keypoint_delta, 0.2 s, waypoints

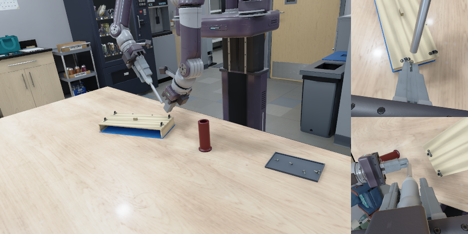R -145 248 1042, 43 77 -47, -52 64 56, 35. L -65 361 959, -44 76 48, 74 0 68, 2. Base. Camera 487, -4 39 92, 99 10 0

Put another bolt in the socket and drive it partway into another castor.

R502501498482522519519477479 L500500500497500497503500503 B500500500
